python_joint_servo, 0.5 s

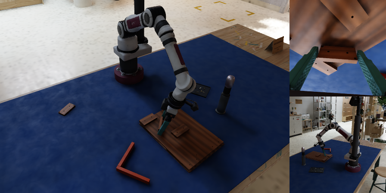R joints 5 55 77 -35 71 120, 439 -94 40, -21 -21 -95, 71 -71 0, 80. Camera 923 -510 741, -63 42 -65, 55 83 1
arm.servo_j([0.087, 0.963, 1.339, -0.610, 1.239, 2.089])
arm.gripper.move(0.080)

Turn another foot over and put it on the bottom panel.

arm.servo_j([0.261, 0.794, 1.659, -0.080, 0.761, 1.800])
